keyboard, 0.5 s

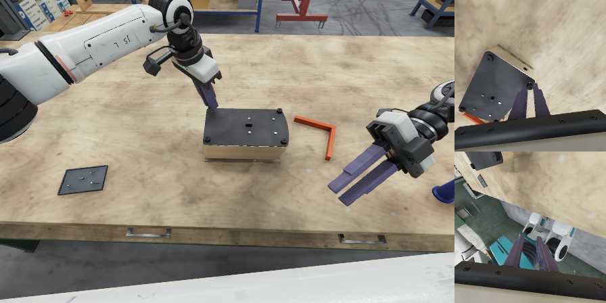R 231 384 171, -72 50 -47, 68 62 -39, 30. L -48 402 458, 20 96 18, -69 1 73, 15. Base. Head -5 55. Camera 1275, 0 82 58, 100 0 0

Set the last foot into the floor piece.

L> a1 f8 s1 x5
